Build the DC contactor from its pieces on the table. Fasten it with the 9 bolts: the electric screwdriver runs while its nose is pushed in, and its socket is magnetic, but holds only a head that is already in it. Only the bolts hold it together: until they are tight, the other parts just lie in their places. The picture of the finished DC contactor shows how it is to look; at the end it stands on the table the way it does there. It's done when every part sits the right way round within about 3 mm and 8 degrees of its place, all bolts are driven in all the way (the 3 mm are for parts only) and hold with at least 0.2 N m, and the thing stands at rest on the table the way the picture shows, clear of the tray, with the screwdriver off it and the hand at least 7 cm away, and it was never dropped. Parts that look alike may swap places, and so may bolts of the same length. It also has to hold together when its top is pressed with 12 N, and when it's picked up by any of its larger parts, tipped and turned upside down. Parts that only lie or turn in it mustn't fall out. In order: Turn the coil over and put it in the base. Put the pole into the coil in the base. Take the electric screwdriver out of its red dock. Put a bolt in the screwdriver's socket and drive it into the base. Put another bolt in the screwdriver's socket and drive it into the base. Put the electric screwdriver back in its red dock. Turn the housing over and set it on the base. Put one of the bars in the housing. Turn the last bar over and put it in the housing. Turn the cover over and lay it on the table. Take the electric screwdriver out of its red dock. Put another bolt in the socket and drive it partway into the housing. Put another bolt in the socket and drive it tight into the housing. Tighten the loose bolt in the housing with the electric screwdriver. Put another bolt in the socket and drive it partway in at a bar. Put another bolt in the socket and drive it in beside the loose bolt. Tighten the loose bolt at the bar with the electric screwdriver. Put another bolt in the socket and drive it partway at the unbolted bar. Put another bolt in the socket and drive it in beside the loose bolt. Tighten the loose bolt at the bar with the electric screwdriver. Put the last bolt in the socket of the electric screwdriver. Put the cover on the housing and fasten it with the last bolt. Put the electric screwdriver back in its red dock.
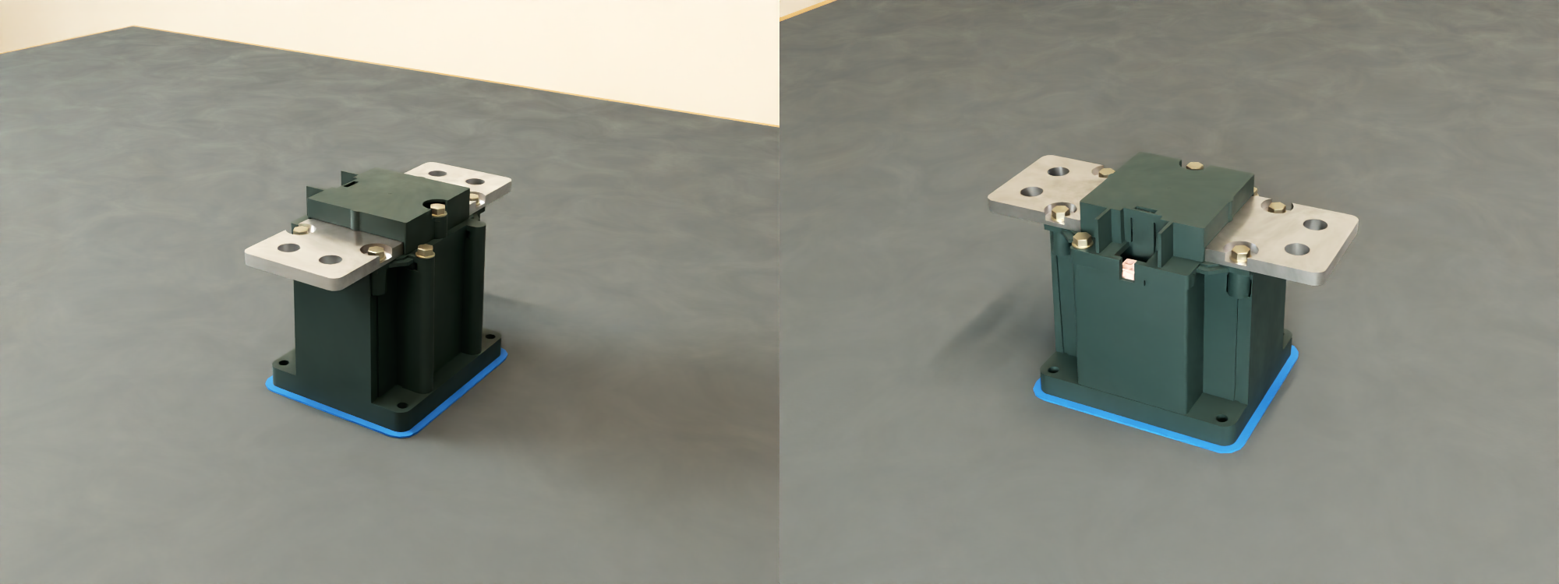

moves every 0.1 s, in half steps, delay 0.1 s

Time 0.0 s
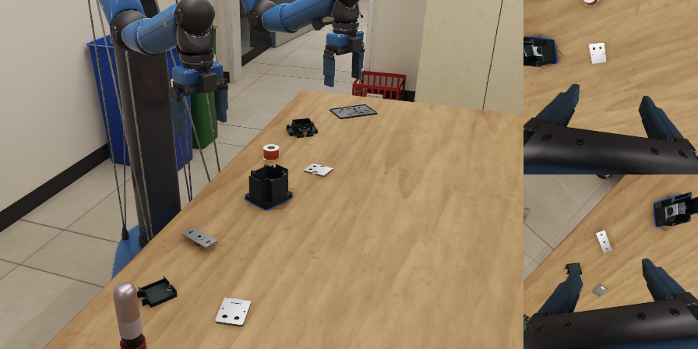C528 R464614522499600501579500561094e418577584 L551619610501600499579499561094e499586664

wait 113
R499500502 L499500502
R494500506 L496504507500498500500
R486502515498500499500 L491508517500498500476
R470506526495500497500 L484516530500496500500
R459510536494500495500 L477524542500492500500
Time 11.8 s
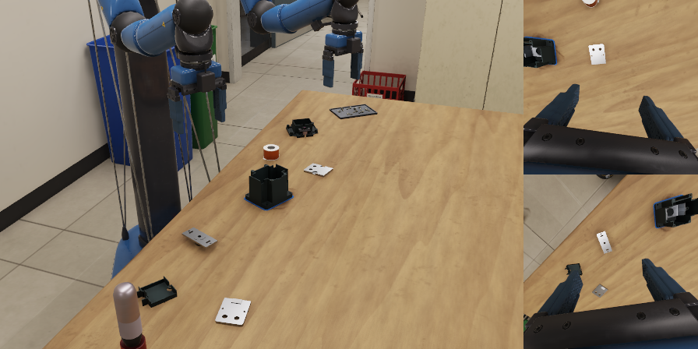C528 R462615524500600499579501561094e415581587 L550621612501600499578499562094e496588668

R445514546494500494500 L471532555500490500500
R435518555492500494500 L467536562500490500500
R430518559491500492500 L462538568500488500500
R428516560491500492500 L459536571500488500500
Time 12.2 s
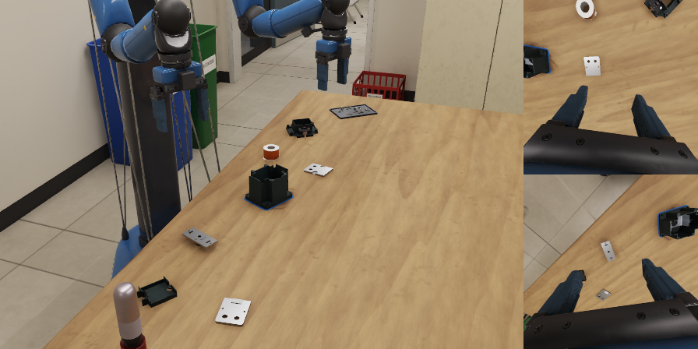C528 R449618535505600493579500561094e402591602 L544628625501600499573500568070e487594679

R429518562492500494500 L459534571500488500500
R429518562492500494500 L460534567500488500500
R432518558491500492500 L463530557502490499500
R438518557492500494500 L468524545502492501500
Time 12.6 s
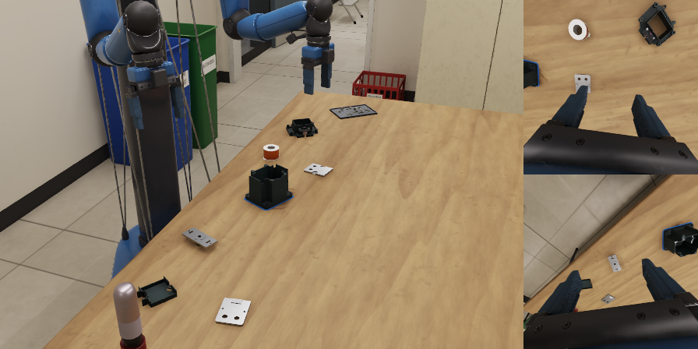C528 R433622549511599487579500561094e388597623 L535636640501600499567500574070e474597691

R448516549493500496500 L478516530500494500500
R457512538494500495500 L487510519500496500500
R470508526497500497500 L495506510
R482504518498500499500 L499502502
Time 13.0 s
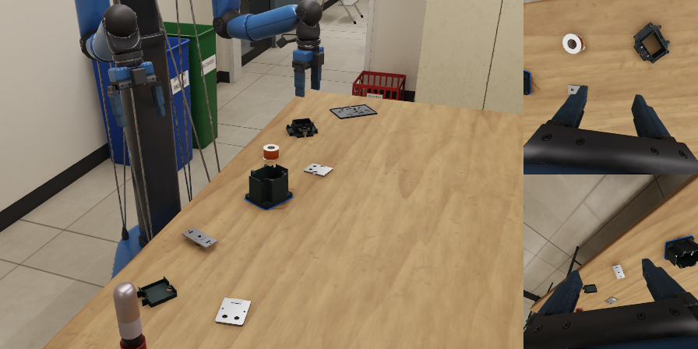C528 R423625558515597482579500561094e381597636 L530639646501600499564500577070e470597695

R492502509
hold
hold
hold
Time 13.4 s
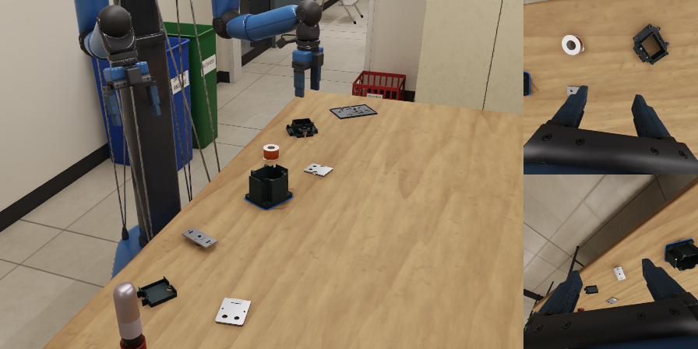C528 R421626560515597481579500561094e379596640 L530639646501600500564499577070e469597695

hold
B500498502
B502491508
B505481517
B508470526
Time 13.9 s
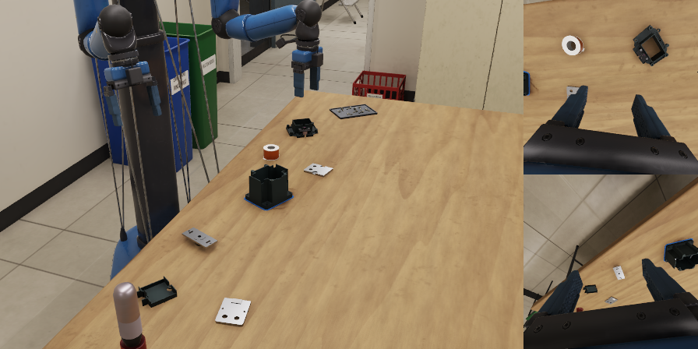C528 R422625559515597480578500563094e378596638 L530640647501600499562500578070e468597695

B511461535
B513453542
B515447548
B517442553
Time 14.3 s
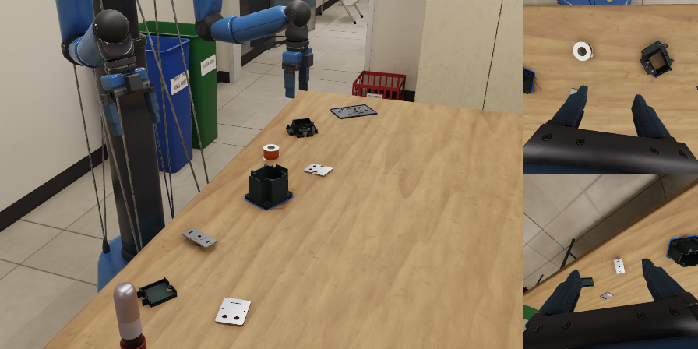C528 R424626545518597483570500571094e373596621 L521639644501600500553500585070e456597686

B518439556
B518439557
B518439557
B518441554
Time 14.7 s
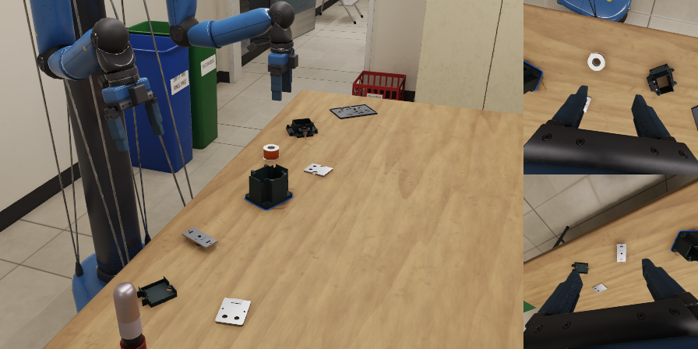C528 R432626522521597487555500584094e367596584 L508639639501600500536499593070e435597666

B516445550
B514451545
B511459538
B509467530
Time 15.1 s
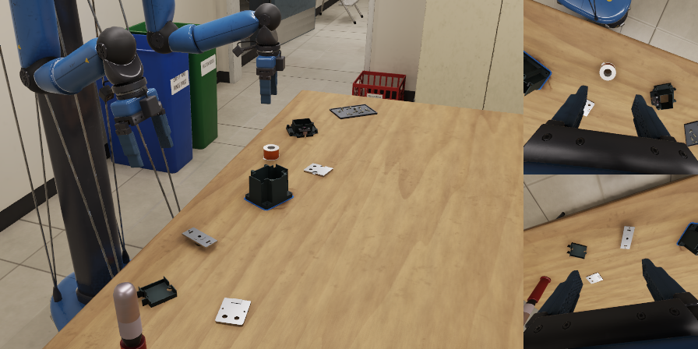C528 R440626508522597490544499590094e368596564 L500639633501600501523499597070e425597653

B506477521
B503487512
hold
hold
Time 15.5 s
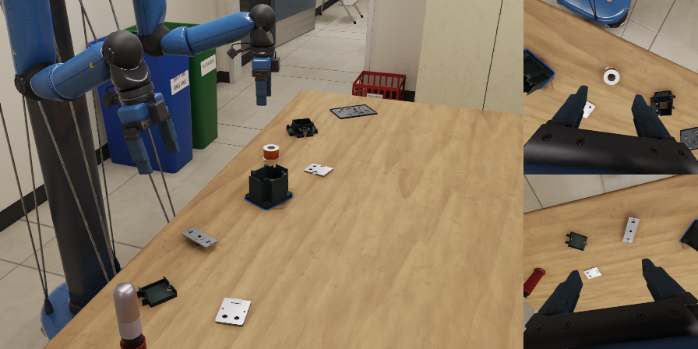C528 R444626503523597491539499592094e369596552 L498639631501600501518499598070e420597645

hold
hold
hold
hold
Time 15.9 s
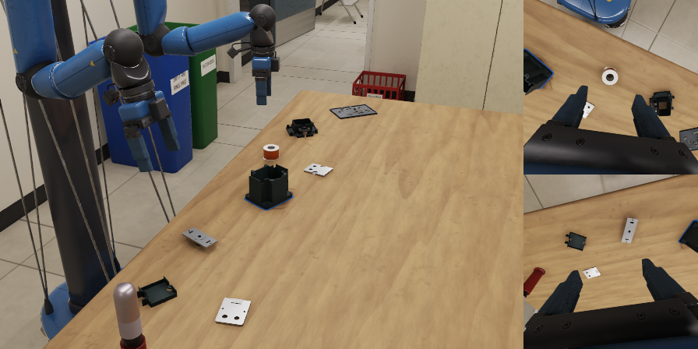C528 R444625504523597490539500592094e369596552 L498639632501600500518500598070e420597645

hold
hold
hold
hold
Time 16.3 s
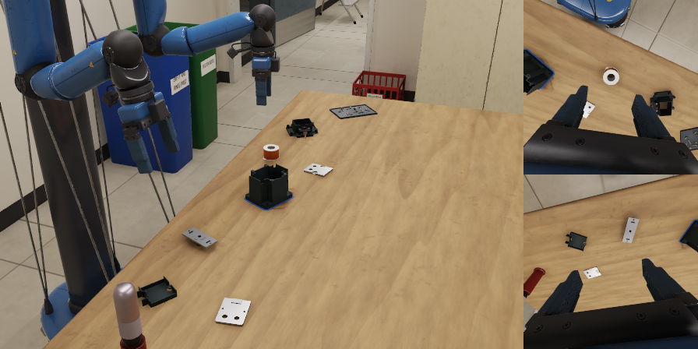C528 R444626503523597491539500592094e369596552 L498639631501600500518499598070e420597645

R500500500 L500502500
R499510498e500510500 L499510498e500510500
R499528498e500528500 L499524498e500528500
R500542500e500544500 L500540500e500544500
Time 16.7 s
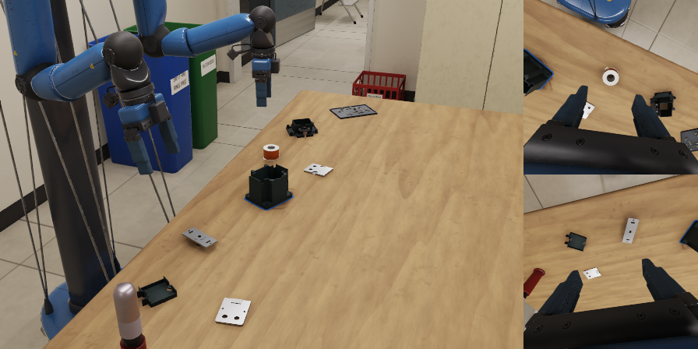C528 R444628503523597491539500592094e369597552 L498641631501600500518499598070e420598645

R501548502e500552500 L501550502e500552500
R501554502e500558500 L501554502e500558500
R500554500e502562499 L500554500e502560499
R500546500e504560499 L499548498e502560499
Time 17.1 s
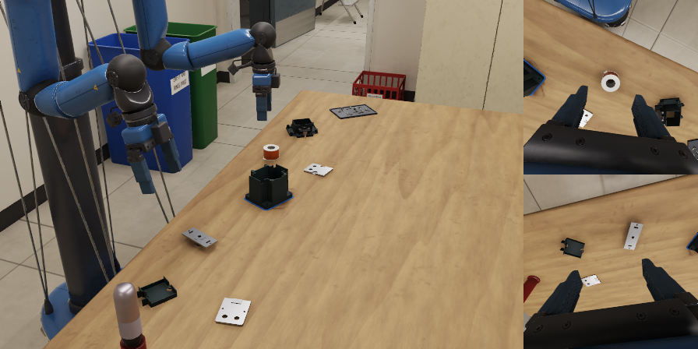C528 R444639503523597491539500592094e369607552 L498653632501600500518500598070e420607645

R500534500e503552497 L498534499e502552499
R500520500e503536497 L498518501e502536499
hold
hold
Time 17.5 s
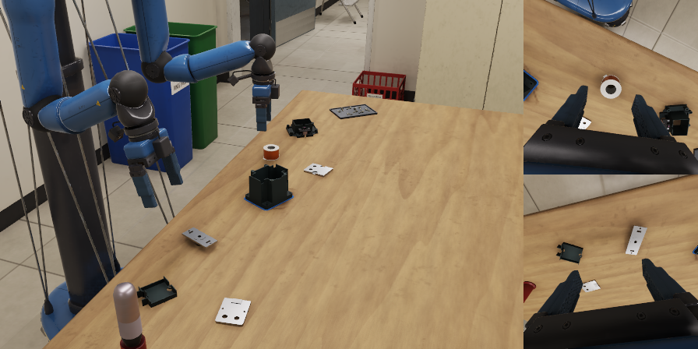C528 R444646503523597491539500592094e369616552 L497659631501600500518499598070e420617645

hold
R498500501
L500500500
hold
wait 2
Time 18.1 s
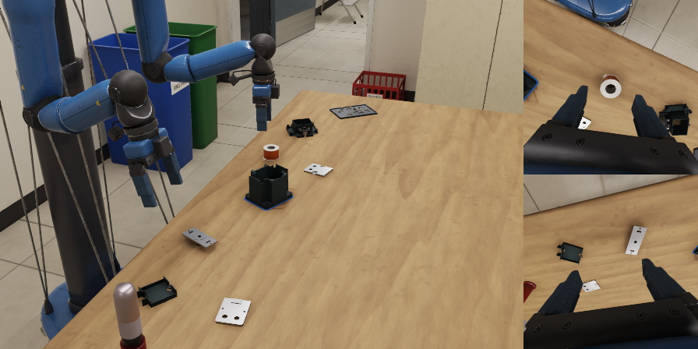C528 R444645503523597491539500592094e369616552 L498659632501600500518499598070e420617645

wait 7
L500504500500494500500
L502510499500486500494
L506518500500474500500
L509526501500462500500
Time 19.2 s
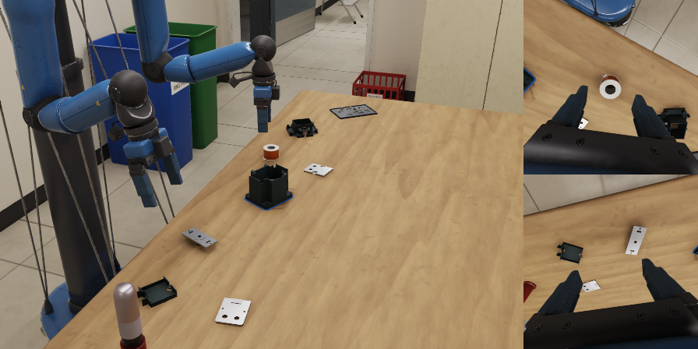C528 R444645503523597491539500592094e369616552 L498661631501600500510500599070e420617645

L511536501500448500504
L513544500500438500500
L515542500500440500500
L515534500499448498500
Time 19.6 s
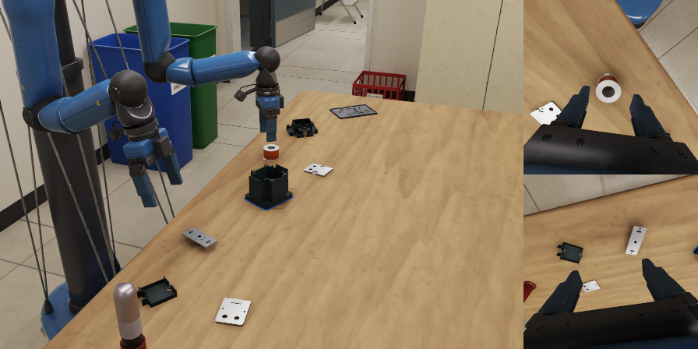C528 R444645503523597491539500592094e369616552 L501670632500600501464500593064e423617644

L510524499499462498500
L504518501500474500500
L502510499500486500500
L500502500
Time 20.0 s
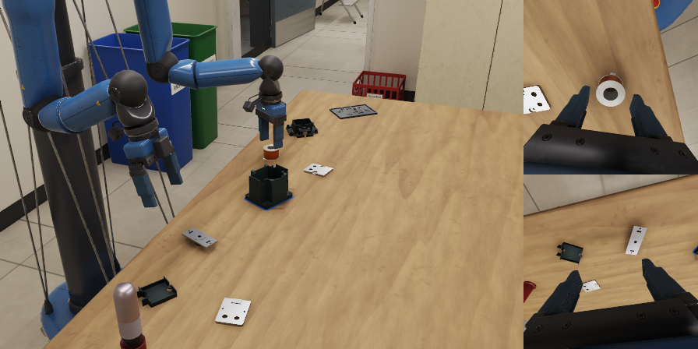C528 R444645503523597491539500592094e369616552 L503675632500600500445500584064e424617644

hold
hold
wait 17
L500500500
L500506500
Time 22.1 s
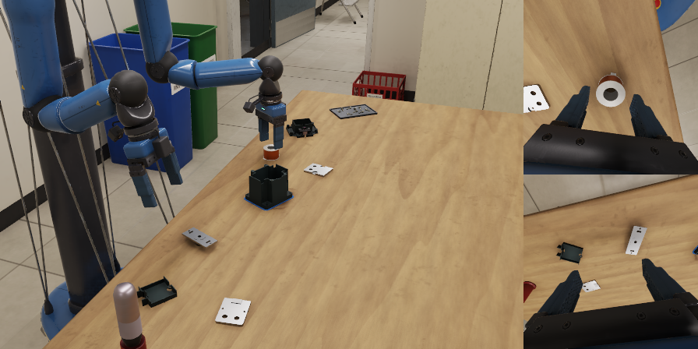C528 R444646503523597491539500592094e369616552 L502675631501600500445500583064e424617644

L501512502
L501518502
L500522500
L498524501
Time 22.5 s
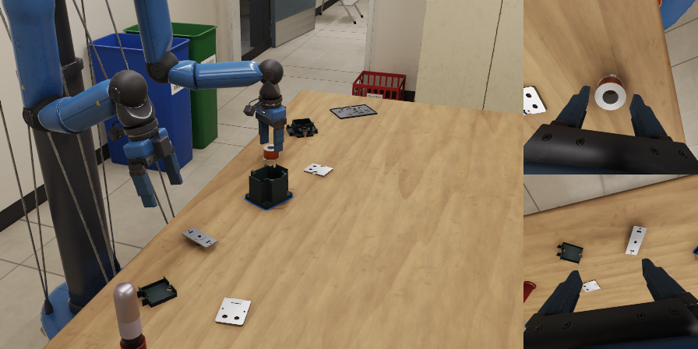C528 R444645503523597491539500592094e369616552 L503679632501600500445500583064e424617644

L498522501
L500516500
L500508500
hold
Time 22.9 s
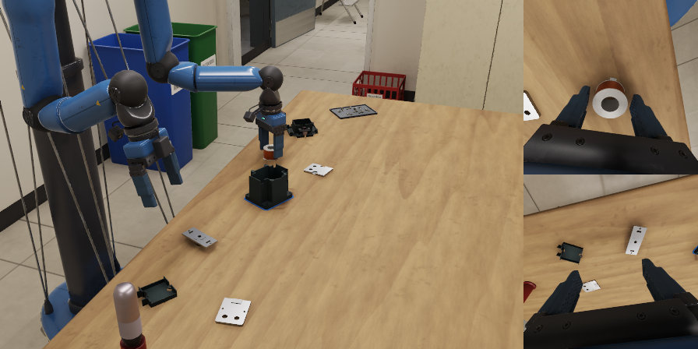C528 R444645503523597491539500592094e369616552 L503682632501600500445500583064e424617644

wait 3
L500500500500500500460
L500500500500500500460
L500498500500500500460
L500498500500500500460
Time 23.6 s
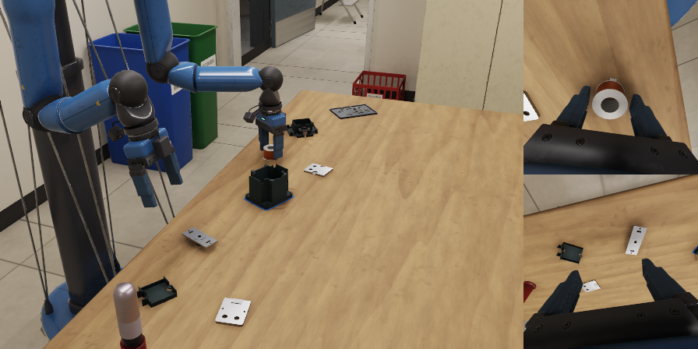C528 R444646503523597491539500592094e369616552 L502682632501600500445500583049e424617644

L500500500500500500490
L500500500500500500490
L500500500500500500490
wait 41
R501500502502498499500 L500496500
R502502508504494499500 L500486500
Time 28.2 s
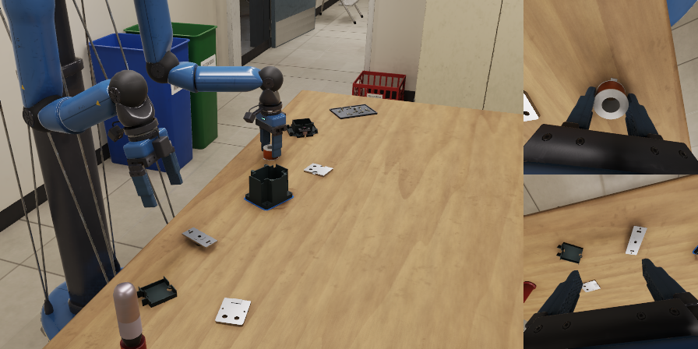C528 R444646504523597491538499592094e369616552 L502682632500600501445500583048e424617644

R505504517510488499476 L499472498498500501500
R507506529518480497500 L495458491494502500500
R510508539524474495500 L488452481486504502500
R509508550529468493500 L478450469478504505500
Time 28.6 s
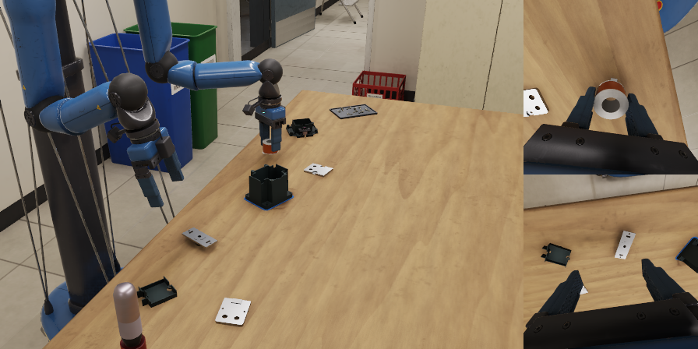C528 R446647510526596507525487596079e370616551 L501674630500600495446504584048e423617644

R511506557532464488500 L471450454470506505500
R512504559535462485500 L465456442462510505500
R510500560536462483500 L461462435458510507500
R509496558536466481500 L458464431454510508500
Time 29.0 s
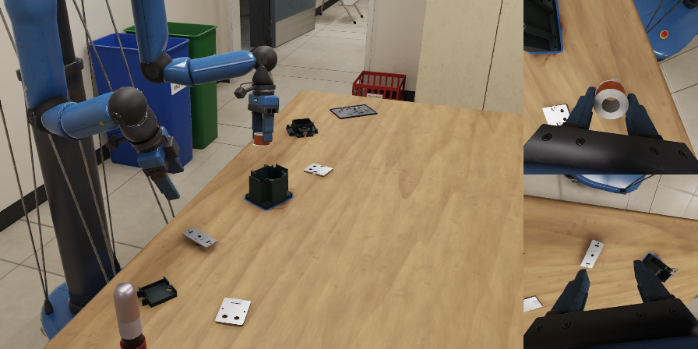C528 R448648521529589535498464593070e372617551 L495666620495596473450521584048e419617645

R507494558535468479500 L458462431452512508500
R509492556536470474500 L457462429452512508500
R510488553535474472500 L459462429452510508500
R508486552537478470500 L459462429452510506500
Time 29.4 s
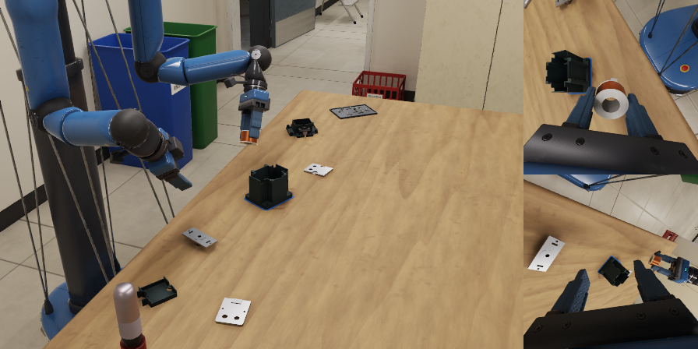C528 R451646535531567568465442573070e374617550 L484657602485578439455550574048e414617645

R506482548536480466500 L459460433452512506500
R507480544535482464500 L457460436450512509500
R508478541535486464500 L456462438450510509500
R507476538534490462500 L456462438452510508500
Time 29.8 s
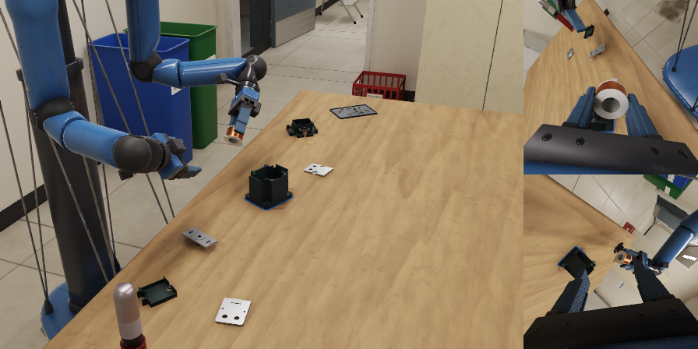C528 R453642545535536587440438550070e374617550 L475649588475550417457571556048e411616646

R506476534533494463500 L458460438452510508500
R508478533528498468500 L458458440454510508500
R509480535523498472500 L462460445456510507500
R511486536517500480500 L468468456462508505500
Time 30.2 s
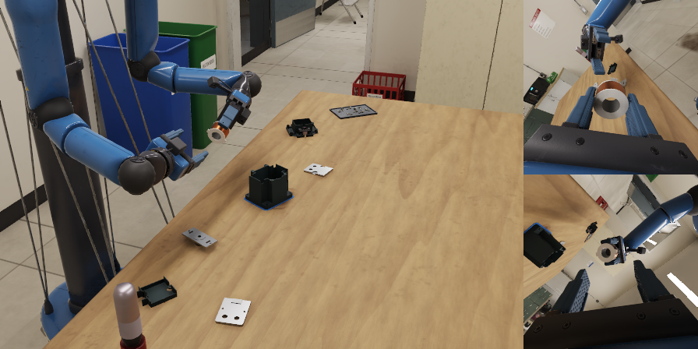C528 R454637553537507593423446535070e373617550 L466640575466518408456584532048e410616647

R513492536511500488500 L475476466470506505500
R512496534505500494500 L482484476480504504500
R510498526 L490490486489502504500
R508500519 L494494495494502502500
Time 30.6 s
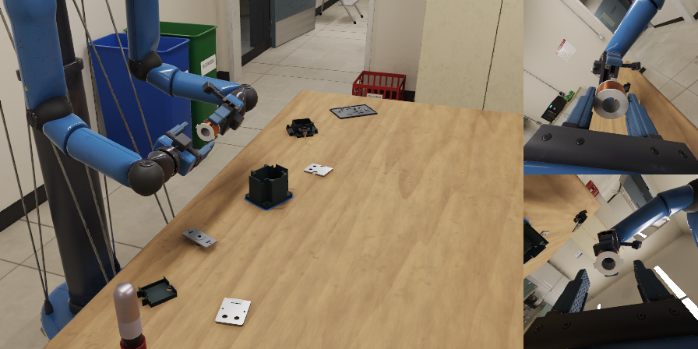C528 R457636560537500593420449532070e371617550 L462636569462502407455587520048e410616648

R505500511
hold
hold
hold
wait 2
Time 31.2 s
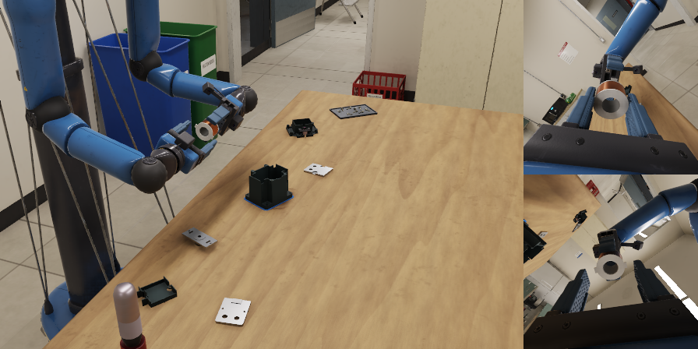C528 R458636562537500593420449532070e371617550 L461636569462501408455587520048e411616648

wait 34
R501498504
R502498506501502498500
R503500510
R507500515
R507500517
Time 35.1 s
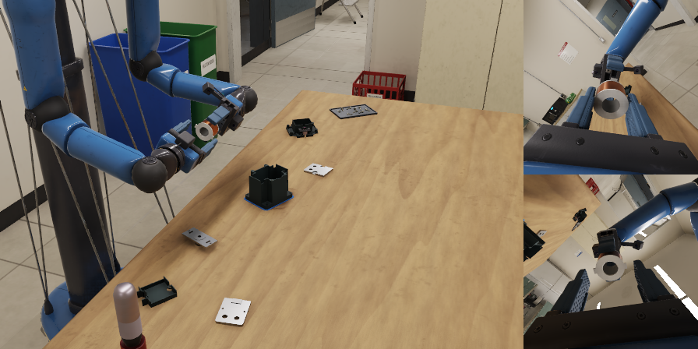C528 R459636563538499592420450533070e370617550 L461636569462501408455587520048e411616648

R506500513500502500500
R505498509
R502498506
hold
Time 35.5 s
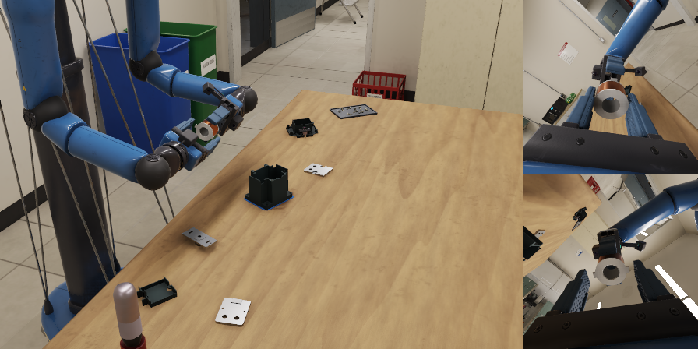C528 R460636566539499592420450533070e370616550 L461636569462501408455587520048e411616648

hold
R500500500
hold
R501500502500500500460
R500500500500500500460
R500500500500500500460
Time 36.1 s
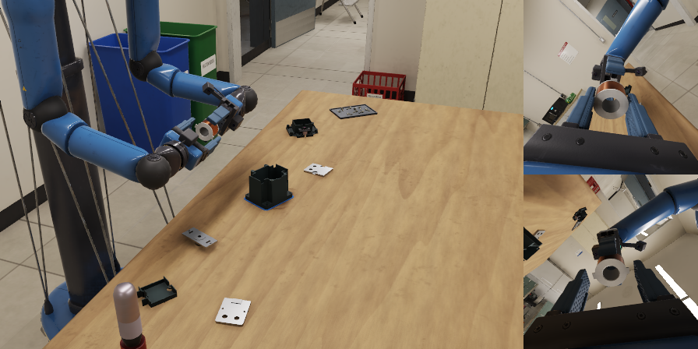C528 R460636566539499592420450533070e370616550 L461636569462501408455587520048e411616648

hold
R498498501500500500460
R500498500500500500490
R500500500500500500490
